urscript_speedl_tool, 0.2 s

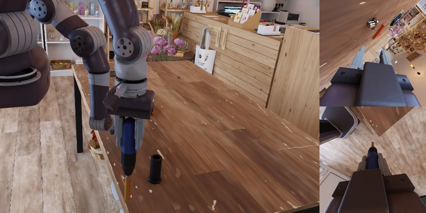R -44 355 597, 0 100 0, 99 0 -15, 33. L -113 572 1124, 26 41 87, -40 -78 48, 46. Base. Camera 1426, 3 40 91, 100 -7 0

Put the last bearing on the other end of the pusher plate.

speedl(in_tool([0.000, 0.000, 0.000, 0.00, 0.00, 0.00]), a=5) # right
rq_move(194) # right
speedl(in_tool([0.022, 0.016, 0.043, -0.41, 0.39, -1.39]), a=5) # left
rq_move(130) # left
set_base([0.000, 0.000, 0.00])
